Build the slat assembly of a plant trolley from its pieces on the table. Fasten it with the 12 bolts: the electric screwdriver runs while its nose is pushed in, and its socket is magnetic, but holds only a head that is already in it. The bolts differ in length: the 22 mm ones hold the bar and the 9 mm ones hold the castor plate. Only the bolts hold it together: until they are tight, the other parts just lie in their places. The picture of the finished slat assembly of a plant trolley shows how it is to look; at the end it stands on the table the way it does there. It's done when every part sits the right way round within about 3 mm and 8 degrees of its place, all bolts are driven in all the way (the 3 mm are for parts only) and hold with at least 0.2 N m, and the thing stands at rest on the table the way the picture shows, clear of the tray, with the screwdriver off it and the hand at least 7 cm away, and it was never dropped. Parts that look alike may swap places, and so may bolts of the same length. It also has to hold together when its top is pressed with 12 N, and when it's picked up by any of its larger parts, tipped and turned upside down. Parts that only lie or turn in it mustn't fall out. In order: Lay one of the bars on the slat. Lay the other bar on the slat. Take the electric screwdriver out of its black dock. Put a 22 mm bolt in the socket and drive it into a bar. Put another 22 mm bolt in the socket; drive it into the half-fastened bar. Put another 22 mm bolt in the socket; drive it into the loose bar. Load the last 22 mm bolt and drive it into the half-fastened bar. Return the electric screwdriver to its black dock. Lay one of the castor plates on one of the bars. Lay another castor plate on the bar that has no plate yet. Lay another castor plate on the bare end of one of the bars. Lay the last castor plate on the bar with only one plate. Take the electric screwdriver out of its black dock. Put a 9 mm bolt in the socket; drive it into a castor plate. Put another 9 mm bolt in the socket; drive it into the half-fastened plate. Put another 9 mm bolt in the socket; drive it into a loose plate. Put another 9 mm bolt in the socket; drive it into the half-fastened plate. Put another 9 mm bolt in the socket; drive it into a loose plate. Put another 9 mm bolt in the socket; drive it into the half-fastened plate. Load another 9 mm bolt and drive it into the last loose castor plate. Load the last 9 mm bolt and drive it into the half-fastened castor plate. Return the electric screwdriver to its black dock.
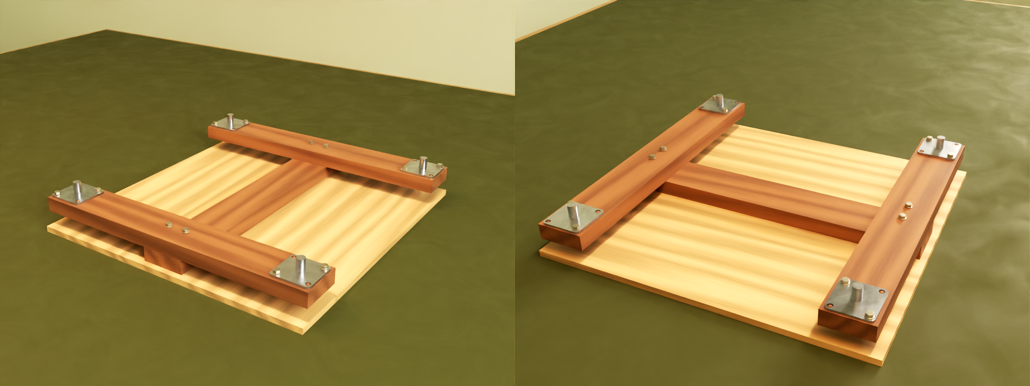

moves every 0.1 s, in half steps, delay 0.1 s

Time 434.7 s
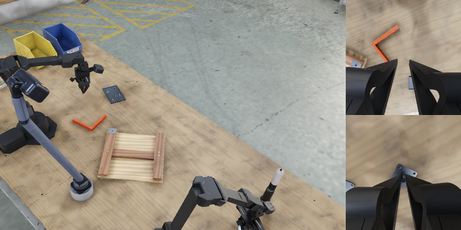C543 R611834424500600501463499593007 L405791588502600499447501585021

L462488509503482497500
hold
hold
hold
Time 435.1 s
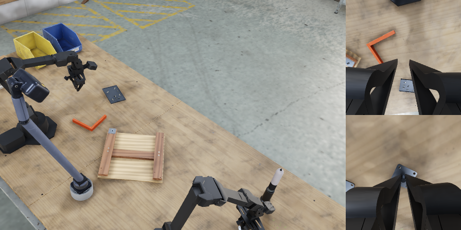C543 R611834424500600501463499593007 L400791589502600500441501581020

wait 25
R508484503
R513474504502500493500
R515464505503500492500
R517446506
R518430510503498492500
R514416517503494492500
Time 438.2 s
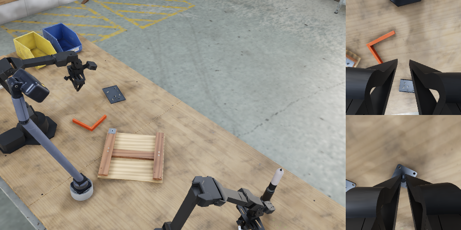C543 R611832424500600501463499593007 L400791589502600500441501581020

R505410528503488492500
R495410552503478492500
R482420579503470492500
R465436605503460492500
